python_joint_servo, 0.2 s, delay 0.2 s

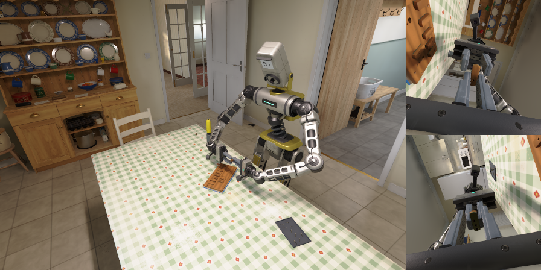R joints 28 33 -55 80 -36 54 -18, 407 -10 138, 0 100 0, 0 0 -100, 28. L joints 36 40 -73 86 -18 47 -31, 386 9 138, 0 -100 0, 1 0 100, 11. Torso joints 456. Base. Camera 1137 885 936, -46 -76 -47, -84 54 -5
right.servo_j([0.484, 0.582, -0.964, 1.400, -0.629, 0.949, -0.319])
right.gripper.move(0.028)
left.servo_j([0.627, 0.697, -1.274, 1.494, -0.314, 0.820, -0.534])
left.gripper.move(0.011)
torso.move(0.456)
base.move(0.000, 0.000, 0.000)

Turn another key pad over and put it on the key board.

right.servo_j([0.463, 0.665, -0.949, 1.491, -0.628, 0.935, -0.302])
left.servo_j([0.631, 0.717, -1.275, 1.499, -0.321, 0.826, -0.535])
left.gripper.move(0.000)
